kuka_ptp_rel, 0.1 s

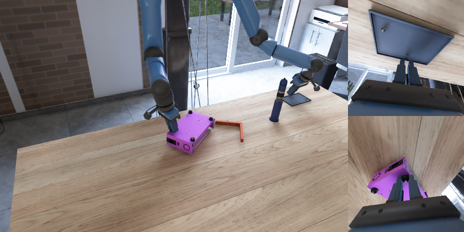R joints 13 12 84 13 -103 -117, 488 -261 843, -6 25 -97, -96 -27 -1, 19. L joints 41 24 54 -14 -100 147, 353 525 793, -42 -5 -91, 13 -99 -1, 10. Torso joints 745. Base. Camera 1356 -606 1547, -77 31 -56, 37 93 0

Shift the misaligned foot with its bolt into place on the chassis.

R: PTP_REL {A1 0.21, A2 0.11, A3 -0.08, A4 -0.03, A5 -0.08, A6 -0.21}
R: GRIP(0.0)
